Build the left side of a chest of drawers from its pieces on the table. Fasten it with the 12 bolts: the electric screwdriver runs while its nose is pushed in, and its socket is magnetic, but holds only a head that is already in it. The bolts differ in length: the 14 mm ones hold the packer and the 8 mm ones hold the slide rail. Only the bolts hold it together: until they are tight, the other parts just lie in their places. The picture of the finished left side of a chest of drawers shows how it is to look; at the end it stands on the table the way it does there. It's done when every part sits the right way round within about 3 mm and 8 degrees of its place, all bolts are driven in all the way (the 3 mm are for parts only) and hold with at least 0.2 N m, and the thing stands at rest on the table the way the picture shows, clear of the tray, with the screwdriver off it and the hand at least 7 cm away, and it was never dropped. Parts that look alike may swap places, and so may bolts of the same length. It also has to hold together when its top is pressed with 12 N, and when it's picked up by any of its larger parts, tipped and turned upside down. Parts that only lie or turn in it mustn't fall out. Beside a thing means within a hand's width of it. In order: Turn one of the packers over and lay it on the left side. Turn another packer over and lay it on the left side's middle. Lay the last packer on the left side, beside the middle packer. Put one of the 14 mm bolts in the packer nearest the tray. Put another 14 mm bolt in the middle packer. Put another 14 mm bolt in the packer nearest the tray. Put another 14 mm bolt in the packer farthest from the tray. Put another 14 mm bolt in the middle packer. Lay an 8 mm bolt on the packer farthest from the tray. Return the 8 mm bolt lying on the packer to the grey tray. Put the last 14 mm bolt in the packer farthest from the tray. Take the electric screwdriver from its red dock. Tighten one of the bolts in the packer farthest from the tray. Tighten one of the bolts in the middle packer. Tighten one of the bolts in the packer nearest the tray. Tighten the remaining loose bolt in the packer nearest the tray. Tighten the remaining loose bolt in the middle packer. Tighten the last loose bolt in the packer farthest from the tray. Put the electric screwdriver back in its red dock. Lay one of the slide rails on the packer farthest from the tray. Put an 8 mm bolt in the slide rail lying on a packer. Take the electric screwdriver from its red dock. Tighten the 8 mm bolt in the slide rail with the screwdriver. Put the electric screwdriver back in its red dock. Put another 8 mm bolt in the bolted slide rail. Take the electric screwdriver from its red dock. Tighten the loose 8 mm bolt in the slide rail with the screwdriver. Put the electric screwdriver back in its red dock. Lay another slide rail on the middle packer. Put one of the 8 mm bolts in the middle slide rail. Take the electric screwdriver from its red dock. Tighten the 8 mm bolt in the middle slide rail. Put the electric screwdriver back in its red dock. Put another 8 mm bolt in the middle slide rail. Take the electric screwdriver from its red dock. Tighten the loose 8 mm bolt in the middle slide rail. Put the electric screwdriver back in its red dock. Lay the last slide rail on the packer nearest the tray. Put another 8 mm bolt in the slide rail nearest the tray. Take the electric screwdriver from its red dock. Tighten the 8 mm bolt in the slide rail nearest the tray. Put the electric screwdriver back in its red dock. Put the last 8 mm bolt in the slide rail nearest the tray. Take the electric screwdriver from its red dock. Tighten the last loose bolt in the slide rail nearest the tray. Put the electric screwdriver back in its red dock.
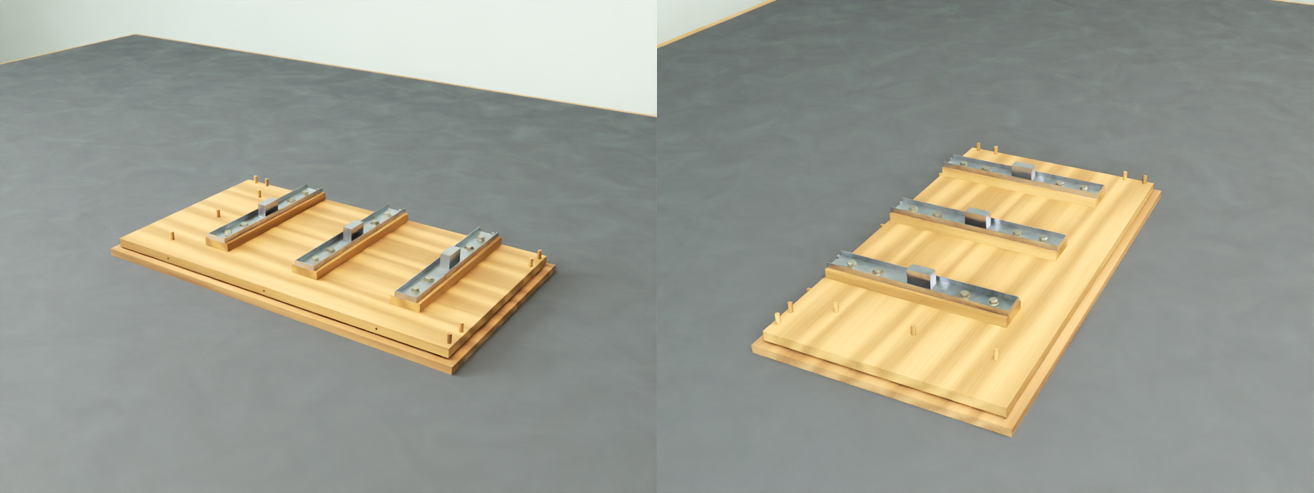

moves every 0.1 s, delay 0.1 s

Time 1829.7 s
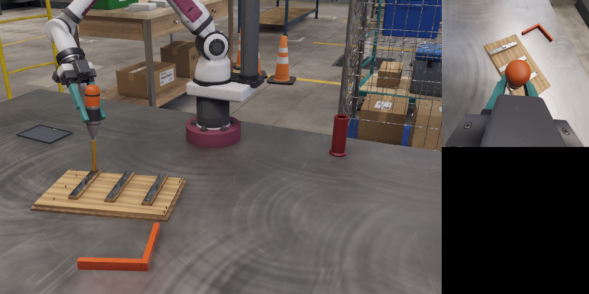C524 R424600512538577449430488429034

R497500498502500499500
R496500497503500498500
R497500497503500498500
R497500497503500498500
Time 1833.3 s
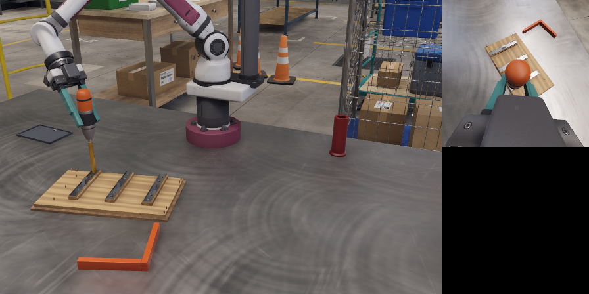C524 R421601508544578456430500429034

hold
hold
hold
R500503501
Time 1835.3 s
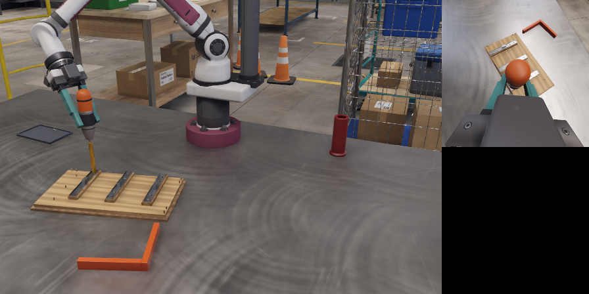C524 R421602508544578456430499429034

hold
hold
hold
hold
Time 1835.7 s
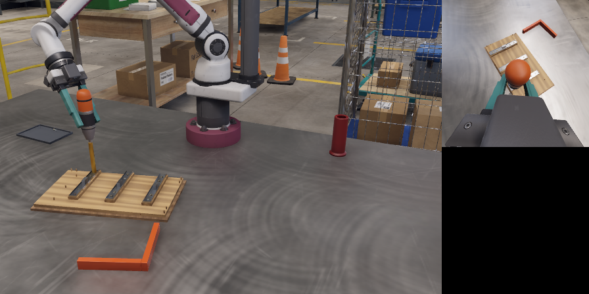C524 R421602508544578456430499429034

hold
hold
hold
hold
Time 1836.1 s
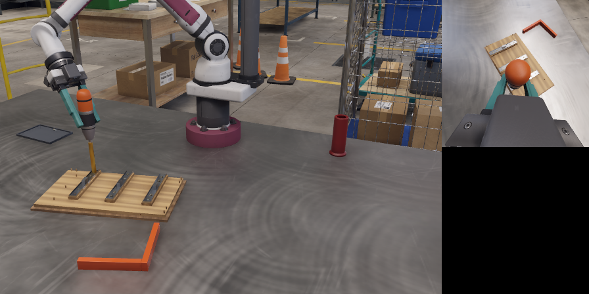C524 R421602508544578456430499429034

hold
hold
hold
hold
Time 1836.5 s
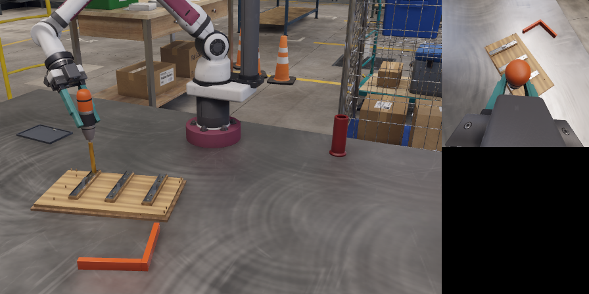C524 R421602508544578456430499429034

hold
hold
hold
hold
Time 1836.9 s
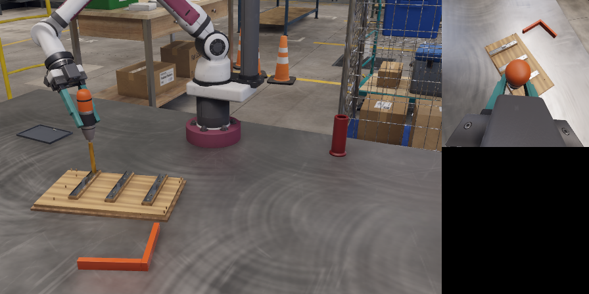C524 R421602508544578456430499429034

hold
hold
hold
hold
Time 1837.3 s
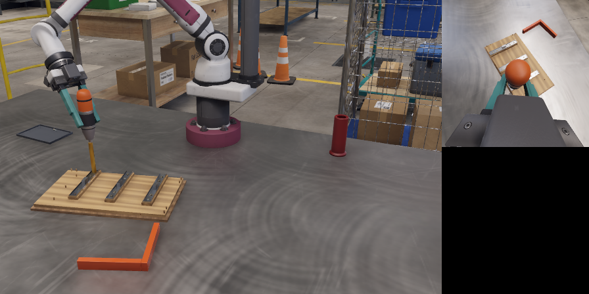C524 R421602508544578456430499429034

hold
hold
hold
hold
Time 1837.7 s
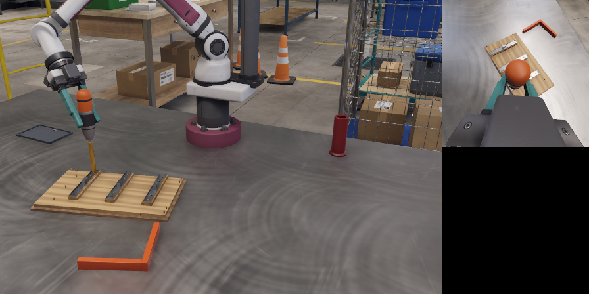C524 R421602508544578456430499429034

hold
hold
hold
hold
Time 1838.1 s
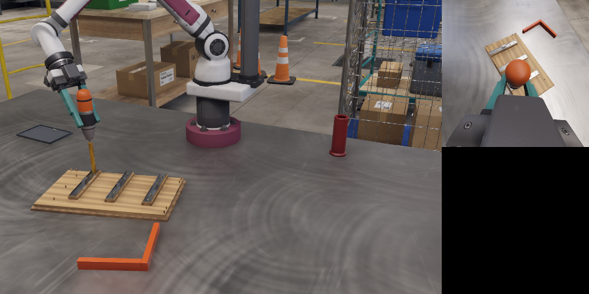C524 R421602508544578456430499429034

hold
hold
hold
hold
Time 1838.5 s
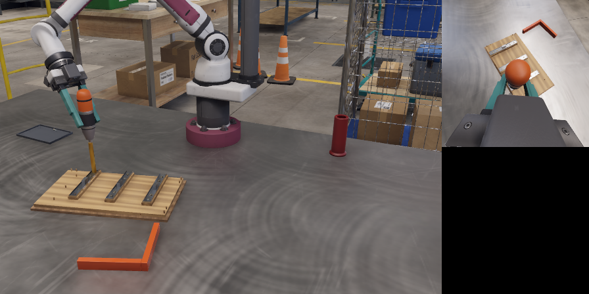C524 R421602508544578456430499429034

hold
hold
hold
hold
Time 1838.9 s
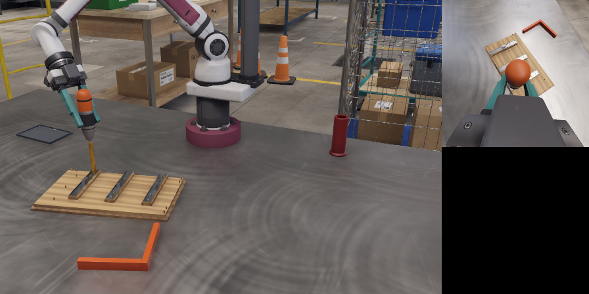C524 R421602508544578456430499429034

hold
hold
hold
hold
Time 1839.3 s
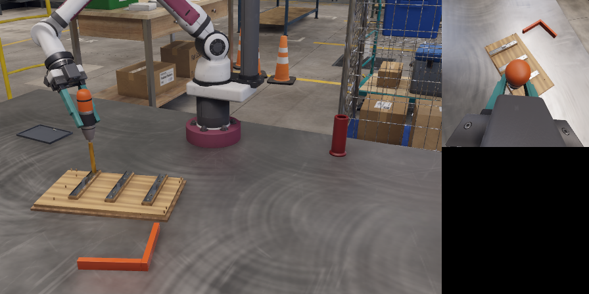C524 R421602508544578456430499429034

hold
hold
hold
hold
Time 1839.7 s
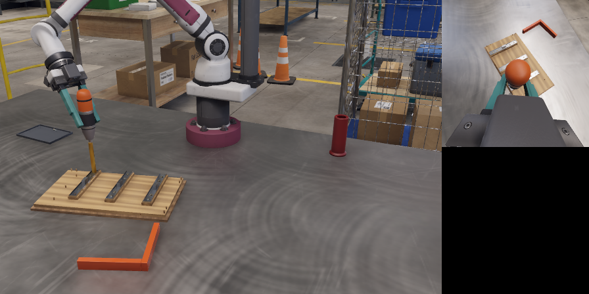C524 R421602508544578456430499429034

hold
hold
hold
hold
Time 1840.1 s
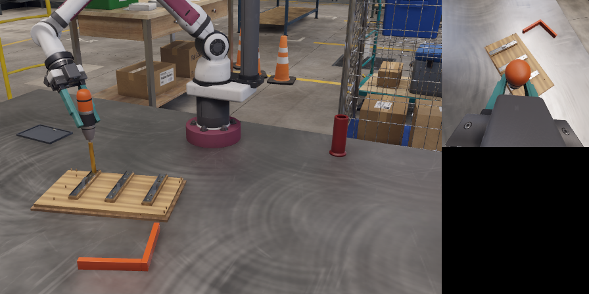C524 R421602508544578456430499429034

hold
hold
hold
hold
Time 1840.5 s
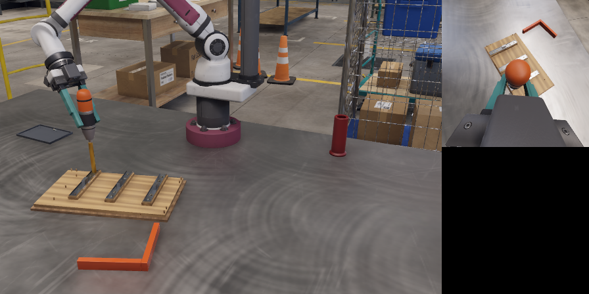C524 R421602508544578456430499429034

hold
hold
hold
hold
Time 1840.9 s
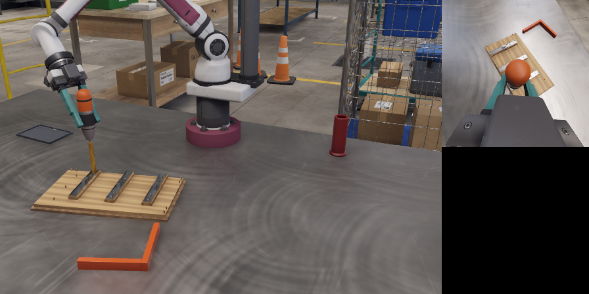C524 R421602508544578456430499429034

hold
hold
hold
hold
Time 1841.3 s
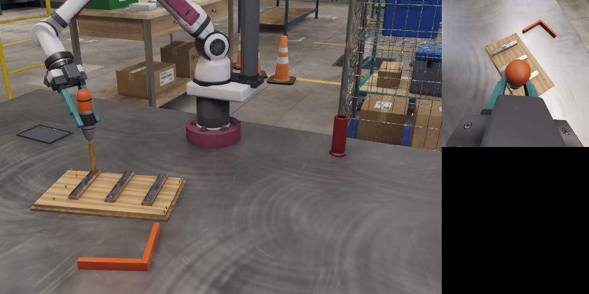C524 R421602508544578456430499429034

hold
R500503500
R500502499501500500500
R499502498502500499500
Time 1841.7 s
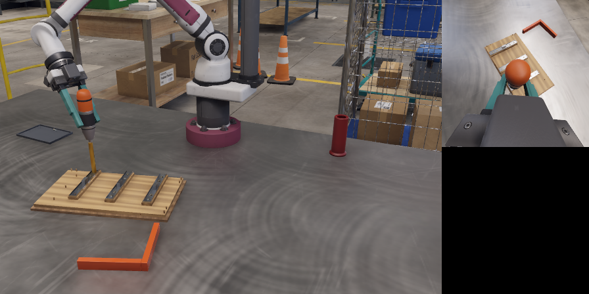C524 R421602508544578456430500429034

R497502496504500497500
R495503494505500496500
R493503493506500495500
R492503492507500494500
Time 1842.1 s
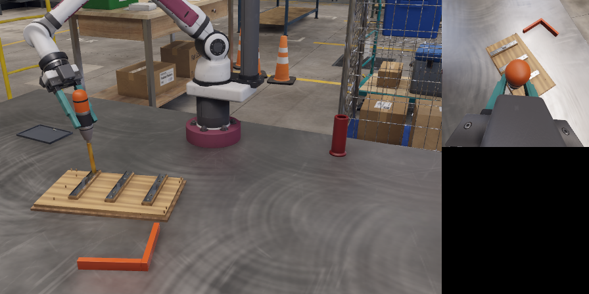C524 R420602506549578461430508429034

R491504492507501493500
R491505492507501493500
R492505491507500493500
R493506491507500494500
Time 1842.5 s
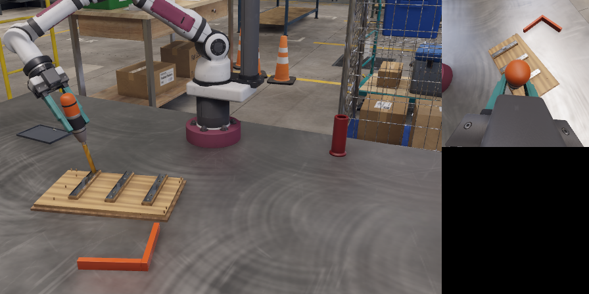C524 R415602502559576471433526431034

R494505492506501494500
R494504492505501495500
R496504493504500495500
R497504495503500496500
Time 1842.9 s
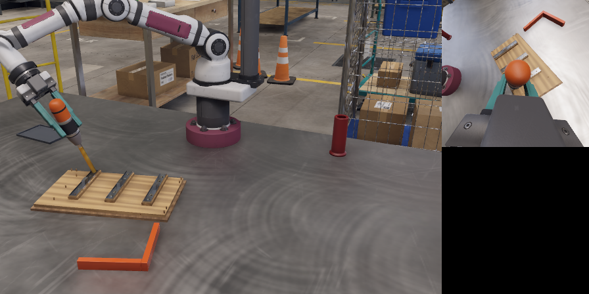C524 R413603500564574477435536433034

R498502497
R499500499
R500498500
R500498500
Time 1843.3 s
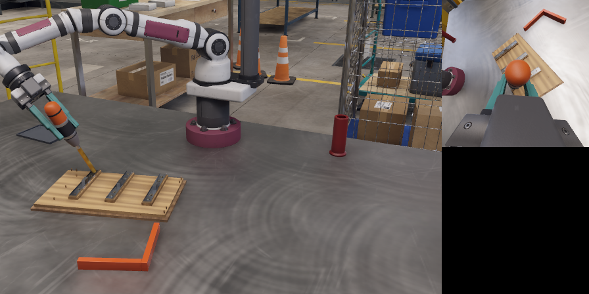C524 R412603499566572479436539434034

R500496499
R500491500
R501482500
R503474501
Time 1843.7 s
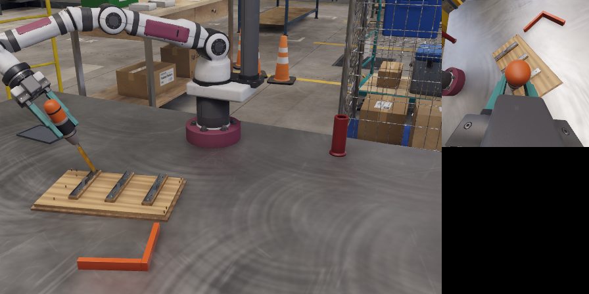C524 R412601499566572478436539434034

R513468504499497501500
R525466507498494502500
R537469511498492502500
R545474514498490502500
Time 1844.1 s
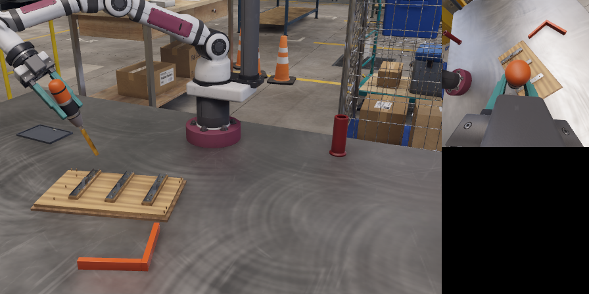C524 R422586502564574480439535429034

R547480515498489502500
R548485514498488502500
R551489516498488502500
R553491516497487502500
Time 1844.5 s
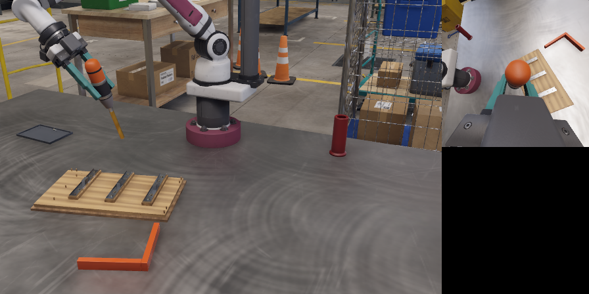C524 R440580507564576487448530420034

R552491514497486502500
R550491512497486502500
R550493513497485502500
R550494515497485501500
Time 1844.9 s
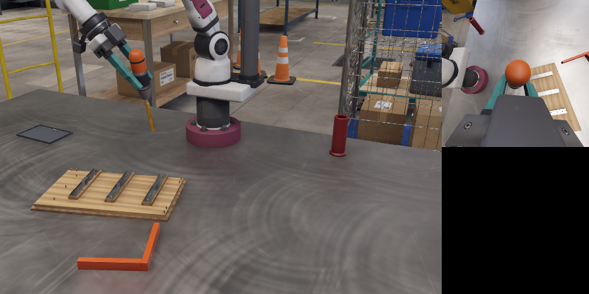C524 R462577513562579495463523410034

R550493516497485501500
R550491515497485501500
R551492514497484500500
R550493513497484500500
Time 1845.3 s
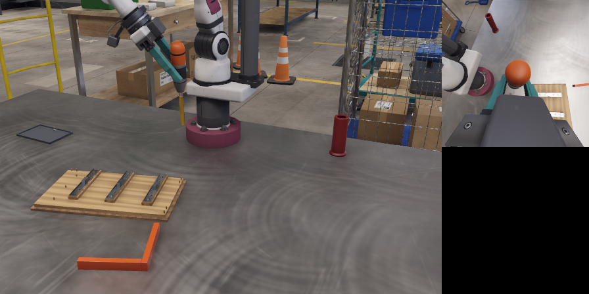C524 R484574519559581505483518403034

R549493512498484499500
R549492512498484499500
R550491513497484499500
R551491514497484498500
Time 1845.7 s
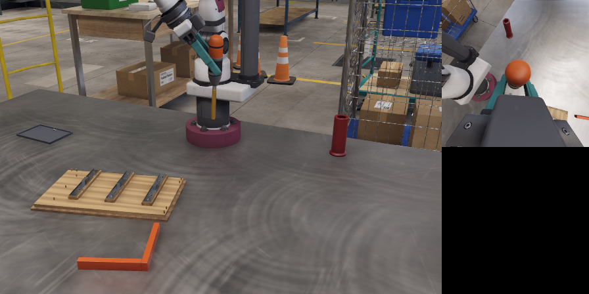C524 R505572525555582516507514401034

R552491515497485497500
R552492515498485497500
R551494515498485497500
R550495516498485497500
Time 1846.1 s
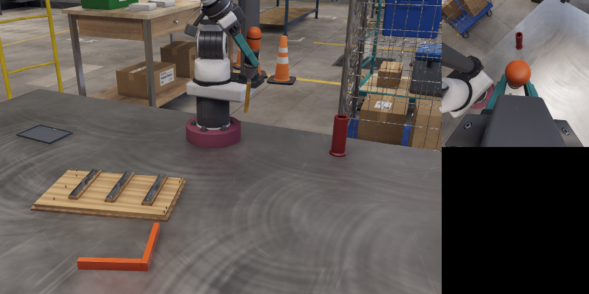C524 R527569531552582525530510405034

R550494516498486497500
R550493516499487496500
R551494517499487496500
R552494518499487496500
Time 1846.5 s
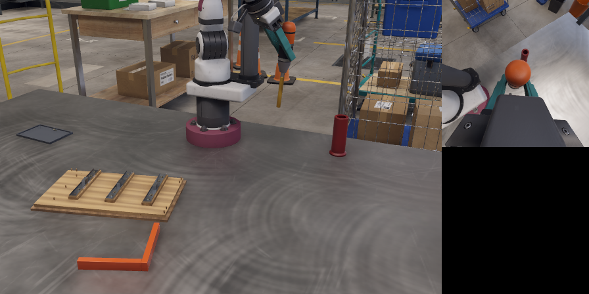C524 R552567539547581534552506415034

R552493517499488496500
R552494516499489495500
R551499514500490495500
R547505511500491496500
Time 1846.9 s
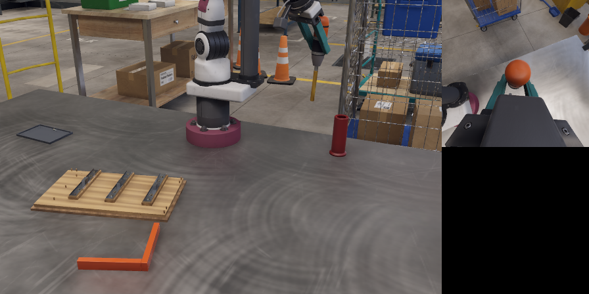C524 R574565546543580541566503425034

R538514508500492497500
R527520506500494497500
R514519503
R504514501499499499500
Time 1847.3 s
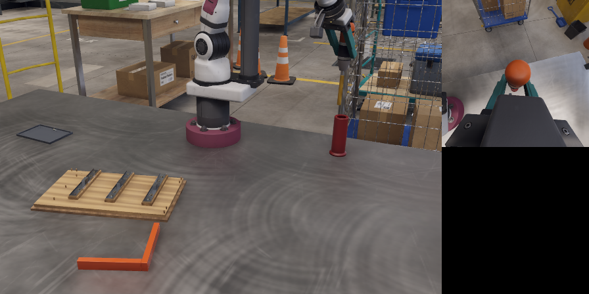C524 R586573549542579545573501432034

R500509500
R500505501
hold
hold
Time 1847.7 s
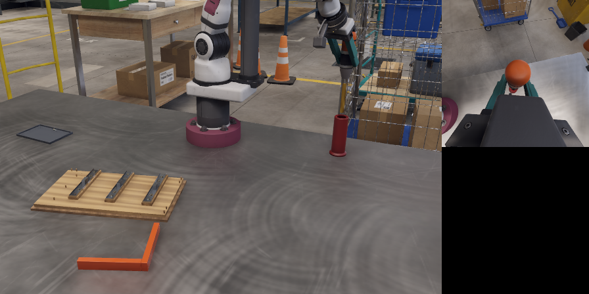C524 R586576549542579545573500432034

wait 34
R499500499
R498502498501500499500
R499504498
R500505499500500500500
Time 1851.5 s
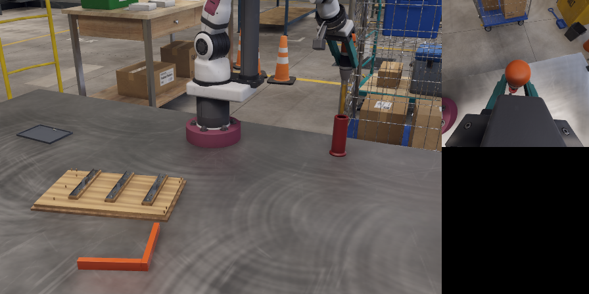C524 R585577549543578545573500432034

R500508500
R499511500
R498515500
R499519501
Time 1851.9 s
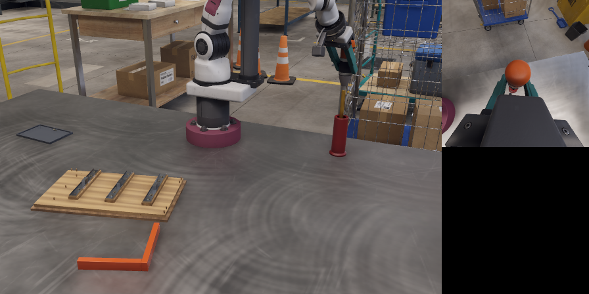C524 R585583549542578545573500432034

R500524501
R500527500
R499529500
R499528501499500501500
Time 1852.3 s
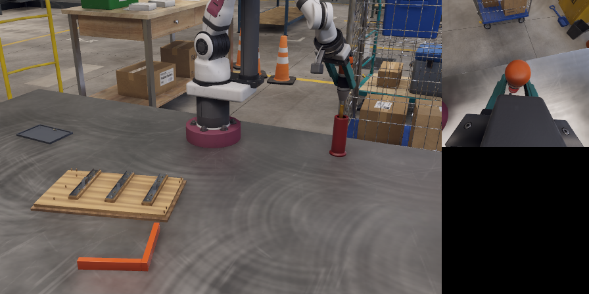C524 R585595549542578545573500432034

R500524501
R500519501
R500514500
R500509499
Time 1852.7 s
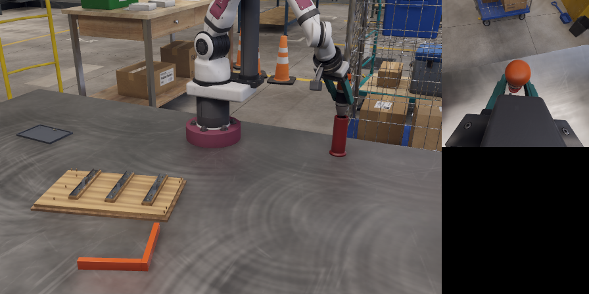C524 R586603550542579545573501432034

R500507498
R500509498
R500510499
R500511499
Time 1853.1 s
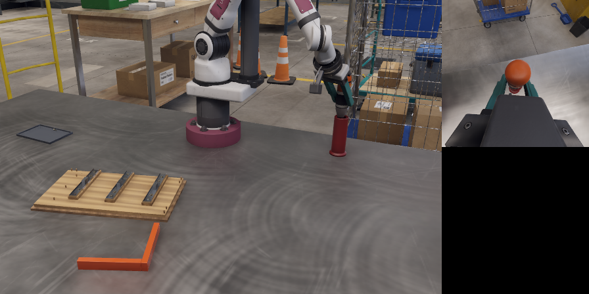C524 R585603549542578547573502432034

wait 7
R500511499496499500516
R501512499
hold
hold
